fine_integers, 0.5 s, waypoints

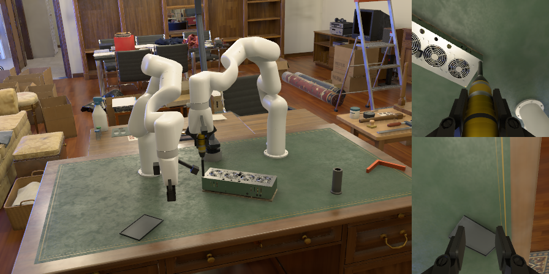R 567 -298 148, 0 0 -100, 99 -15 0, 40. L 334 -125 237, 1 -1 -100, -7 -100 0, 32. Camera 1867 -446 856, -91 20 -36, 24 97 -5
56666,-29794,14849,23806,20484,62,4000,33351,-12476,23665,31346,-1154,103,3220

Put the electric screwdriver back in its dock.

56667,-29786,14855,23804,20487,55,4000,33418,-12406,24720,31348,-1017,111,0
